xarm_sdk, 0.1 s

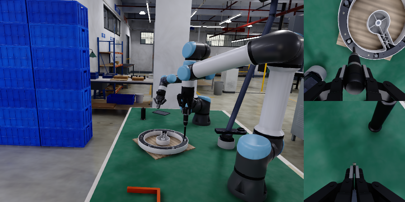R 419 -583 93, 19 49 -85, 92 -39 -2, 2. L 263 -7 220, 0 0 -100, 77 -64 0, 29. Camera 462 1150 542, 1 -97 -23, -100 -2 3
right.set_servo_cartesian([418.7, -583.4, 92.7, -179.0, -31.7, 66.4])
right.set_gripper_position(17)
left.set_servo_cartesian([262.5, -7.5, 219.6, -180.0, 0.4, 50.4])
left.set_gripper_position(290)

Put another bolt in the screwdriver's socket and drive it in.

right.set_servo_cartesian([420.2, -535.3, 99.3, -178.7, -42.0, 66.8])
right.set_gripper_position(0)
left.set_servo_cartesian([262.4, -7.3, 216.8, -180.3, 0.2, 50.4])
left.set_gripper_position(1)
